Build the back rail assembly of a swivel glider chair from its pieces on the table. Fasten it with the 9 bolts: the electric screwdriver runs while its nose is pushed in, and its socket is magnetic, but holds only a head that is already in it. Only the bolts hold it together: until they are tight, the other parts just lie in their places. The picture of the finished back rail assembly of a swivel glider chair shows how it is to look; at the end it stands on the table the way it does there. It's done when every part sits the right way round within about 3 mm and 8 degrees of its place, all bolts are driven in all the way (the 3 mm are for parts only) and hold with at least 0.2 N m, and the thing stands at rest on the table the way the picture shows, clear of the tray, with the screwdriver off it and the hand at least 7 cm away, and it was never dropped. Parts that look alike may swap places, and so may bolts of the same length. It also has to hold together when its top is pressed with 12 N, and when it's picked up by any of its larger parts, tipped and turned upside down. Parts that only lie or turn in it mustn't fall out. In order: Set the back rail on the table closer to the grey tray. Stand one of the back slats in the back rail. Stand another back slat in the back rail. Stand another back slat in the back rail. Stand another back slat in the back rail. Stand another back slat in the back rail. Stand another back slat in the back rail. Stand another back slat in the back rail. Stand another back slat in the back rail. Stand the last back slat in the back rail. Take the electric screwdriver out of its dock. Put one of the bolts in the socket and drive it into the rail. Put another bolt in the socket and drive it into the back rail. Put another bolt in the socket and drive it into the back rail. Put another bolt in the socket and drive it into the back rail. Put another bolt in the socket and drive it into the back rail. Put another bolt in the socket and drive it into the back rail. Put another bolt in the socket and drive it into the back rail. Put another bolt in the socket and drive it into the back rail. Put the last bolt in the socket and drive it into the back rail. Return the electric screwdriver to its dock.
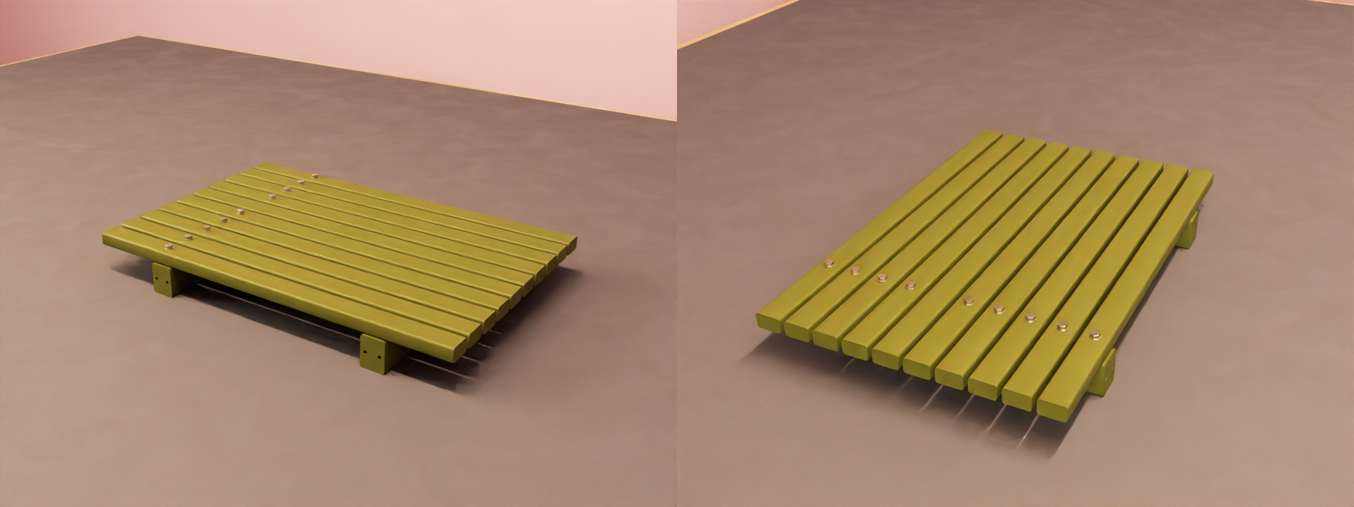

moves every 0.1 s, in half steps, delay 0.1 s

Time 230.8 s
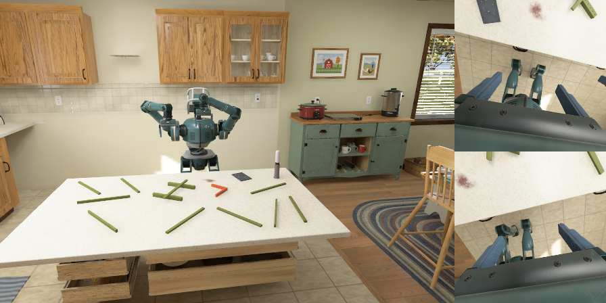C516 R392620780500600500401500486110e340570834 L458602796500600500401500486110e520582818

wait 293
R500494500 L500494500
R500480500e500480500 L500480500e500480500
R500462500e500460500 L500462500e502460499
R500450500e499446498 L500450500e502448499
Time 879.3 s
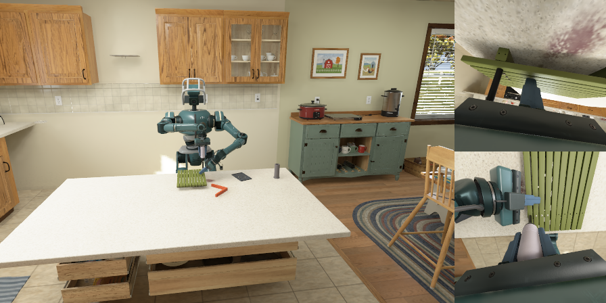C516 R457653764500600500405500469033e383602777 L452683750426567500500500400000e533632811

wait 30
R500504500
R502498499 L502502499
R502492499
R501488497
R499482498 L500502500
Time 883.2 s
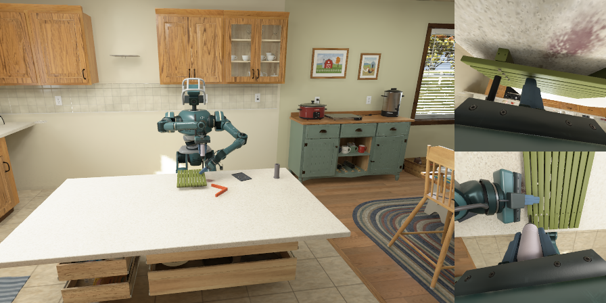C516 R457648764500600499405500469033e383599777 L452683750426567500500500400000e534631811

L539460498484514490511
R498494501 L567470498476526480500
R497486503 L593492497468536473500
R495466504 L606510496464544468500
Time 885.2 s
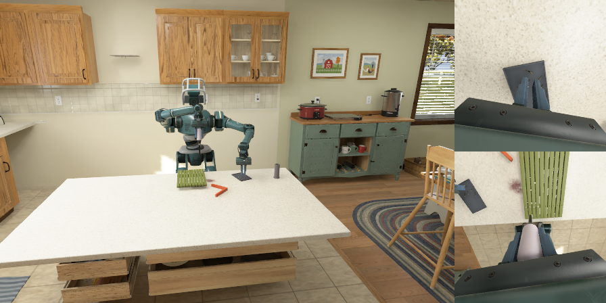C516 R451618766500600499405500470033e379580781 L534686748500600501400500495011e548616820

R500498500
hold
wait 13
L500500500500500500489
L500504509
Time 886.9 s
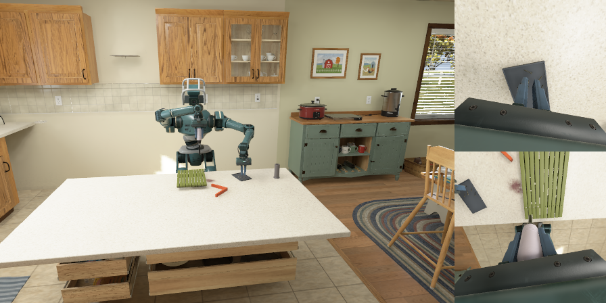C516 R451618766500600499405500470033e379580781 L533686748500600501400500495010e548616820

L499510522
L502516532
L503518531
L504518523
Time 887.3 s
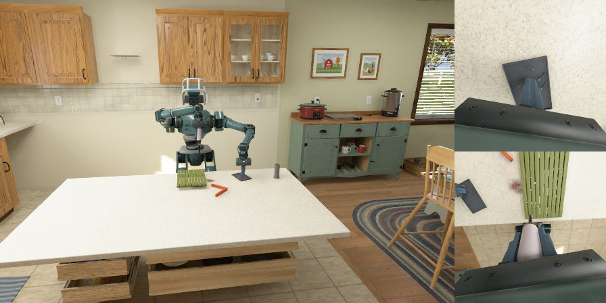C516 R451618766500600499405500470033e379580781 L534689753500600500400500495000e552617824

L503514512
L502512504
L500510500499500498500
L496508502
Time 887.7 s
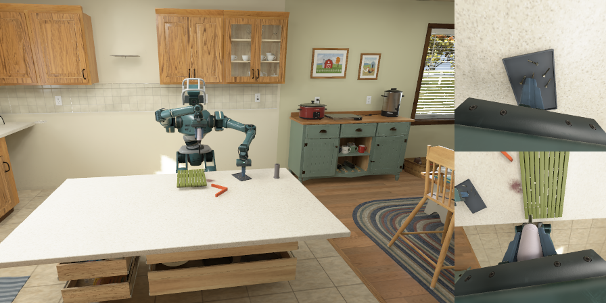C516 R451618766500600499405500470033e379580781 L534691755500600500400500495000e552618825

L492502506
L492500510
L489500514
L489500514
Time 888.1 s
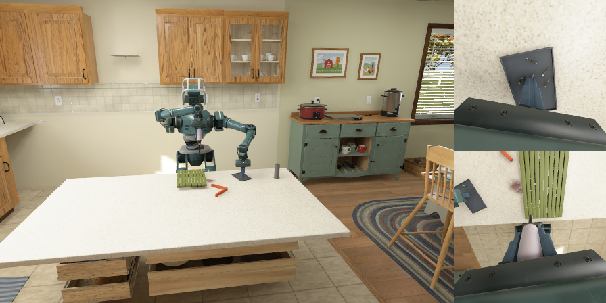C516 R451618766500600499405500470033e379580781 L532692757501600500400501495000e553618826

L490500511
L494494505
L496486500501500502514
L501478488501500502511
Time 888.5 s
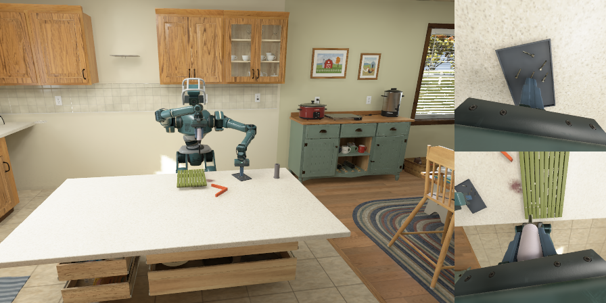C516 R451618766500600499405500470033e379580781 L531691758501600500400501495000e554617827

L505478473500500500500
L506482469
L506486475
L504490485
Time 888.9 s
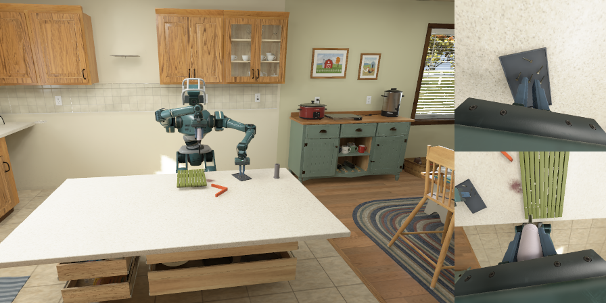C516 R451618766500600499405500470033e379580781 L532687753500600500400500495011e551616823

hold
hold
hold
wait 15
L500502504500498500489
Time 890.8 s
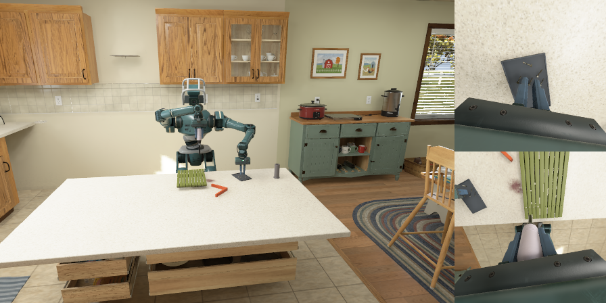C516 R451618766500600499405500470033e379580781 L532686752500600500400500495011e551616823

L497508512500492500500
L497514521500488500500
L497518523500490500500
L496518520500492500500
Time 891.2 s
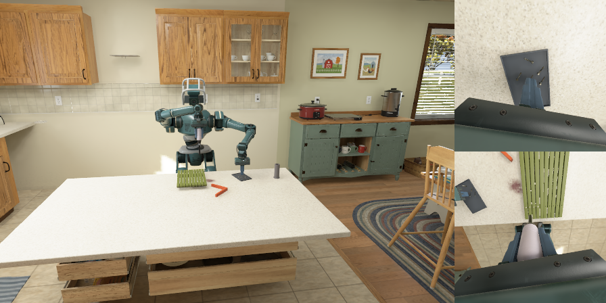C516 R451618766500600499405500470033e379580781 L531689756500600500401500488000e553617825

L498516510
L499512503500498500500
L500510500
L501508502
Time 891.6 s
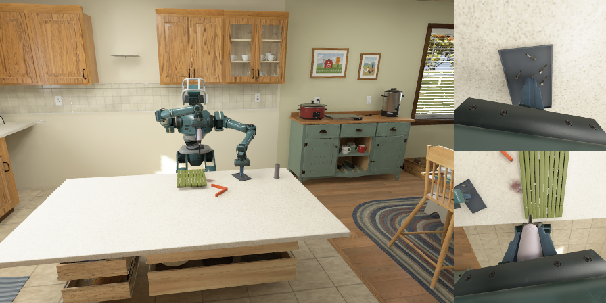C516 R451618766500600499405500470033e379580781 L531692757500600500401501486000e553618826

L502504505
L502502510
L502502510e505492506
L501498511
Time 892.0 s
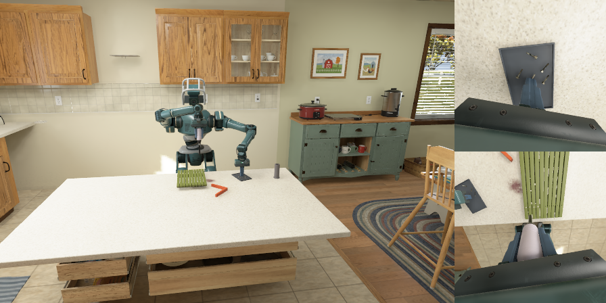C516 R451618766500600499405500469033e379580781 L532692758501600500401501486000e554617827

L499490507
L499482494500500500514
L498476477500500500511
L497478469
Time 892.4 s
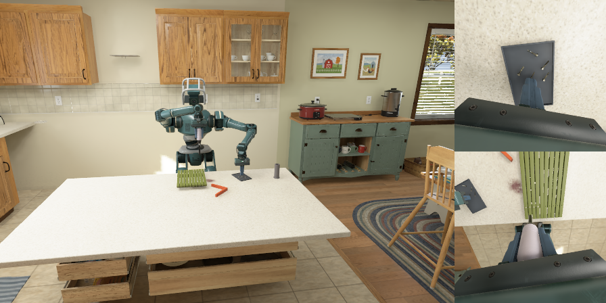C516 R451618766500600499405500470033e379580781 L531689757500600500401501486008e553616826

L497482470
L500488480
L500494491
L501498497
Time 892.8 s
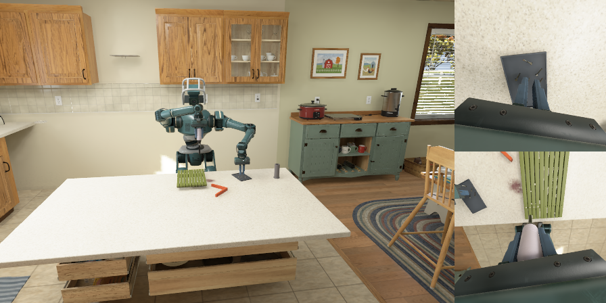C516 R451618766500600499405500470033e379580781 L531686753501600500401501486011e551615823

hold
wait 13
L501504502500504500500
L500510504500510500500
L500516509500518500500
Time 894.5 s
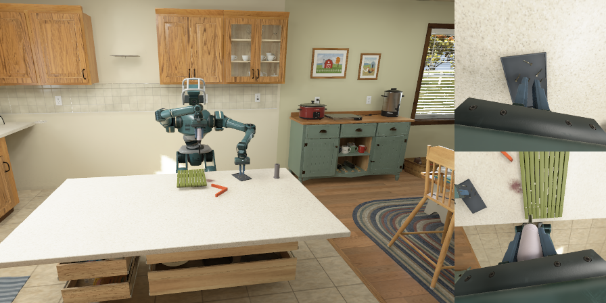C516 R451618766500600499405500470033e379580781 L531687753500600500401501489011e551616823

L501522511500522500500
L501524511500520500500
L499524507500512500500
L499518503500506500500
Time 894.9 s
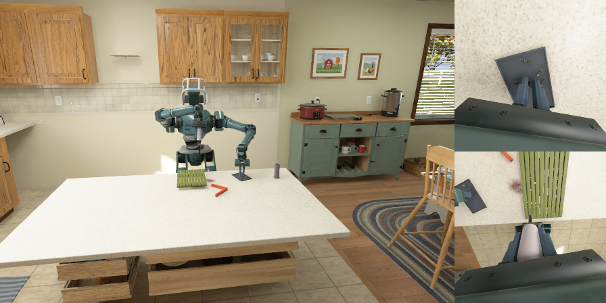C516 R451618766500600499405500470033e379580781 L531693755500600500400500503011e552617824

L500512500
hold
L500502500
L500500500500500500489
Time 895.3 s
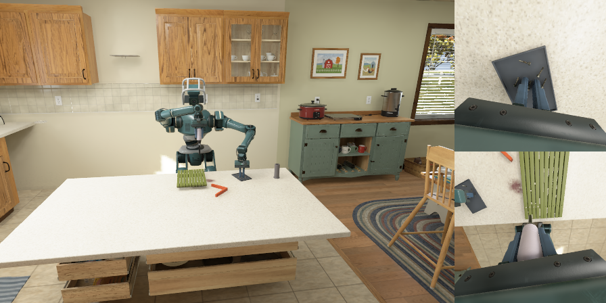C516 R451618766500600499405500470033e379580781 L531694755500600500400500503011e551618824

hold
hold
hold
hold
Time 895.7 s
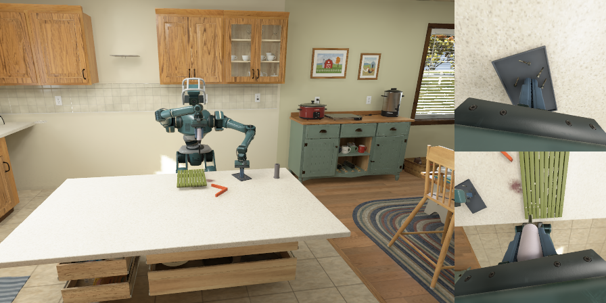C516 R451618766500600499405500470033e379580781 L531694755500600500400500503001e551618824

hold
hold
hold
hold
hold
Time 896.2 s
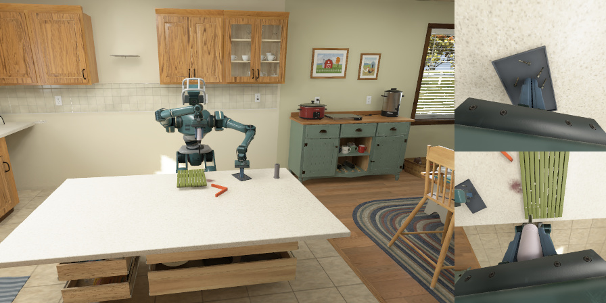C516 R451618766500600499405500470033e379580781 L531694755500600500400500503000e551618824

hold
L500500500500500500514
L500500500500500500511
hold
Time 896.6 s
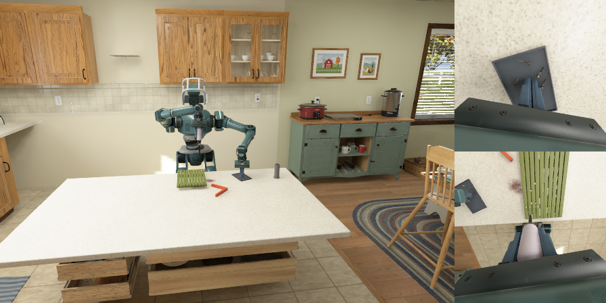C516 R451618766500600499405500470033e379580781 L531694755500600500400500503010e551618824

hold
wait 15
L500494500
R498498501500498500500 L500486500
L499474494
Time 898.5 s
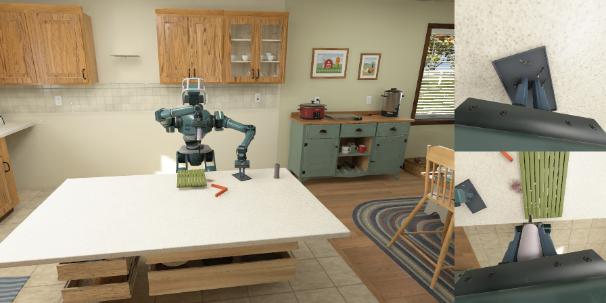C516 R451618766500600499405500469033e379580781 L531693755500600500400500503012e552618824

L498468486
R501498502 L499470483
L500480485
L500488491
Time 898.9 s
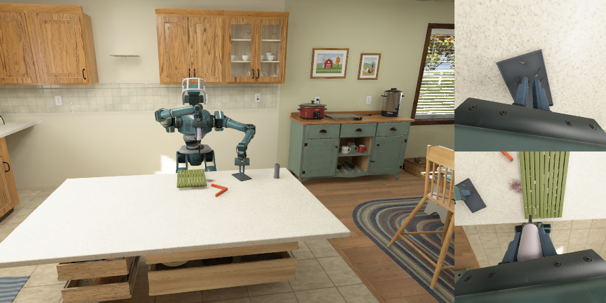C516 R451618766500600499405500469033e379580781 L531687752500600500400500503012e550616822

L498496496
hold
hold
hold
hold
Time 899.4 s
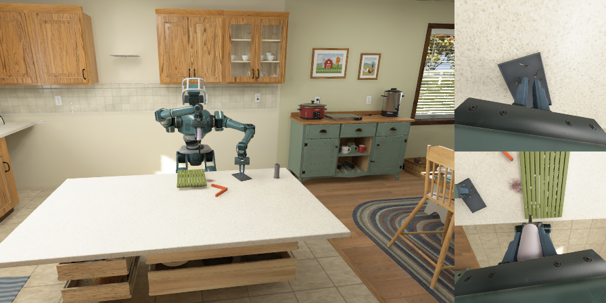C516 R451618766500600499405500469033e379580781 L531686751500600500400500503012e550615822

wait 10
L501502502
L501512511500502500500
L502524519
L501530517500502500500
L501528511
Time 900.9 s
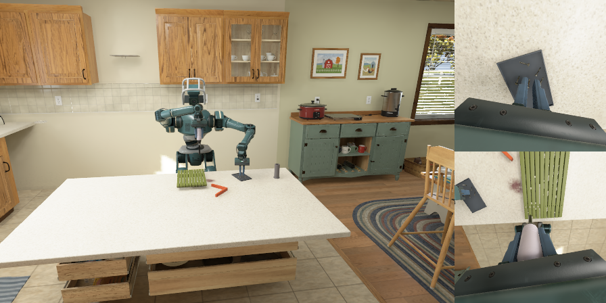C516 R451618766500600499405500469033e379580781 L531689754500600500400500504012e551617824

L501522506
L502512504
L501506502
hold
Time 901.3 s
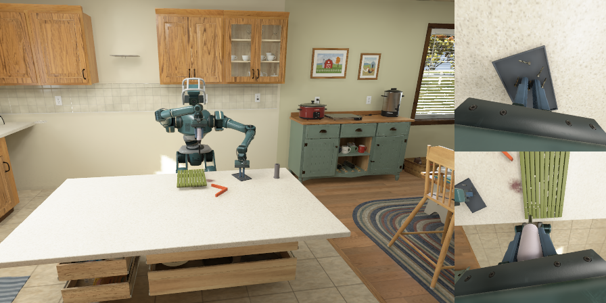C516 R451618766500600499405500469033e379580781 L531693755500600500400500505012e551618824

hold
L500500500500500500489
hold
hold
hold
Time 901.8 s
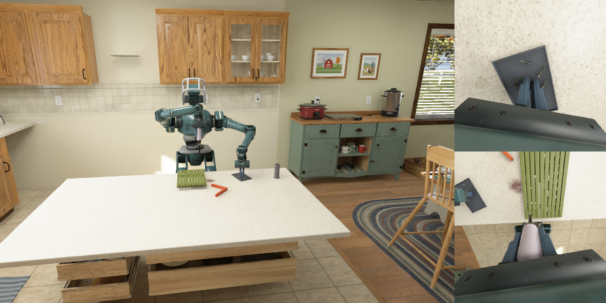C516 R451618766500600499405500469033e379580781 L531694755500600500400500505002e551618824

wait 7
L500498500
L500488500
L497474499499500503500
L483464501497490508500
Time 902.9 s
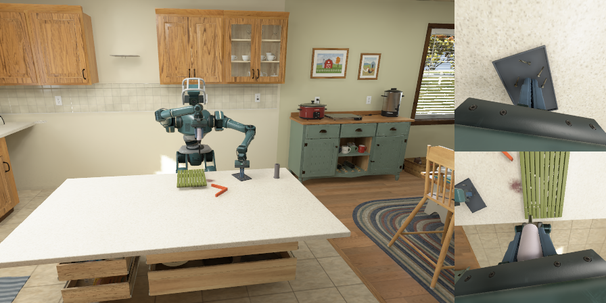C516 R451618766500600499405500469033e379580781 L531692755500600500400500505002e552617825

L467460504494476516500
L447464509493460527500
L432472511493448538500
L421476514497442546500
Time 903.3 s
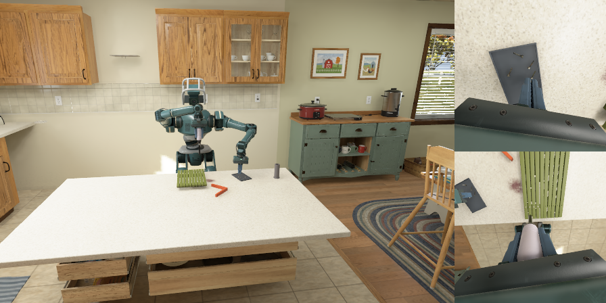C516 R451618766500600499405500469033e379580781 L523684756486599494402485483002e556616830

L417476516498442549500e521504537
L417476516503444549500
L418476513508444551500
L417478511512446554500
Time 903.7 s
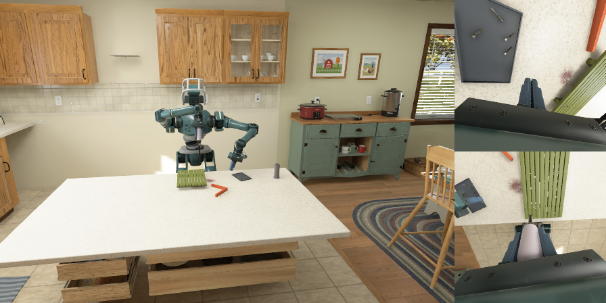C516 R451618766500600499405500469033e379580781 L505679759458589482428456446002e559618837

L422478512515450557500
L422478516520454557500
L422478516522456558500
L419478515525460559500
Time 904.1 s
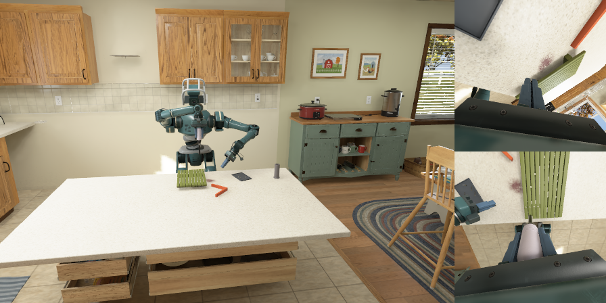C516 R451618766500600499405500469033e379580781 L488675762434570472474444421002e561622842

L419474515528464562500
L419472515533468562500
L421472514533472562500
L423472513535478561500
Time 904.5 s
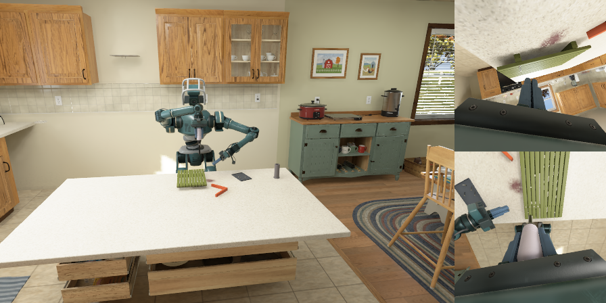C516 R451618766500600499405500469033e379580781 L471669765416542465519462409002e559630844

L428474511534482559500
L433478508527488549500
L441486505521492537500
L455494498512496521500
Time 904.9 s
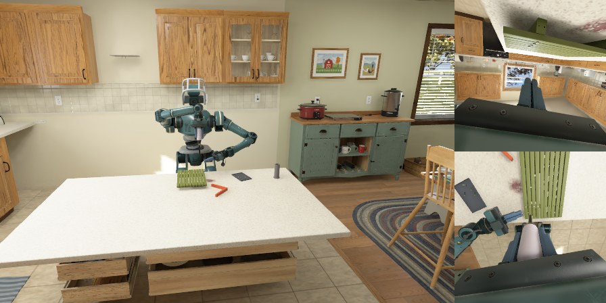C516 R451618766500600499405500469033e379580781 L456664767409516461538495408002e554642844

L471500494
L484504494
hold
hold
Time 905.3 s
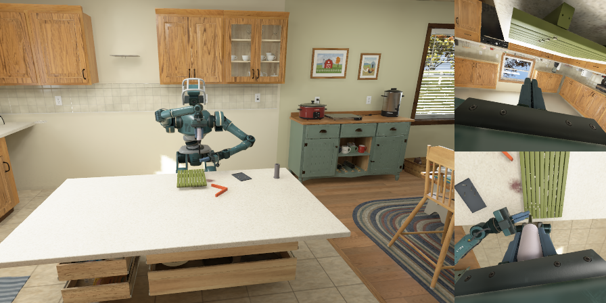C516 R451618766500600499405500469033e379580781 L451664766409512461540500408002e552645842

hold
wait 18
R500506500
R501518502
R499526503
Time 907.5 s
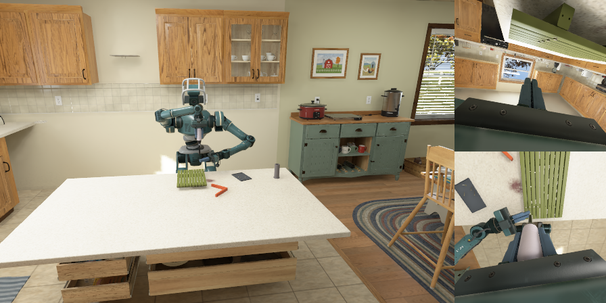C516 R451620766500600499405500469033e379581781 L451664766409512461539500408002e552645842

R499528503
R498524501
R501520502
R501514502 L500498500
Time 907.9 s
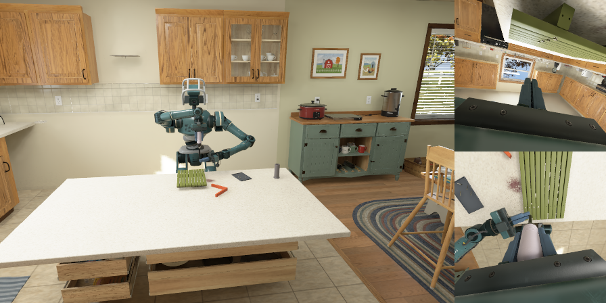C516 R451626767500600499405500469033e378584780 L451664766409512461539500408002e552645842

R500512500
R498512501
R498516501
R498514501
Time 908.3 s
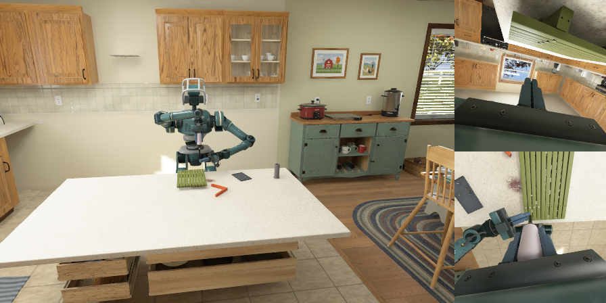C516 R451628767501600499405500469033e377585779 L451665766409513461540500408001e552644842

hold
hold
hold
R500500500 L500494500499500503500
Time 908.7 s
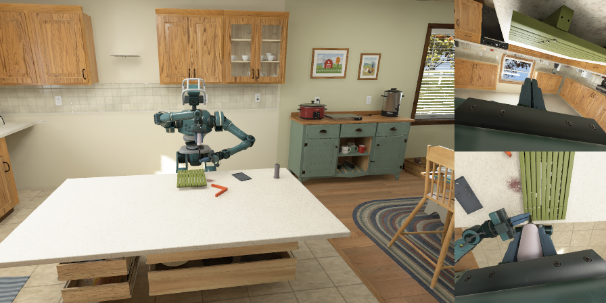C516 R451628767501600499405500469033e377586779 L451665766409513461539500408002e552644841

R501494502
R501492502
R501494502
hold
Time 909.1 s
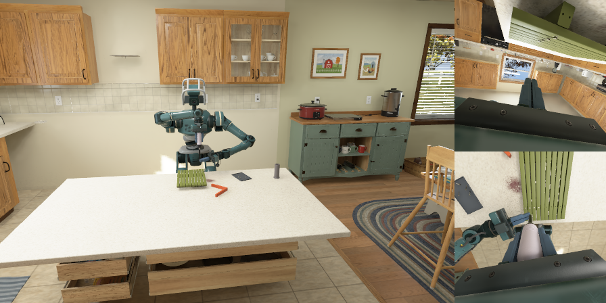C516 R451627767500600499405500469033e378585779 L451664766409512461539500408001e552644842

hold
hold
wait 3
L500502500500500500514
L500502500500500500512
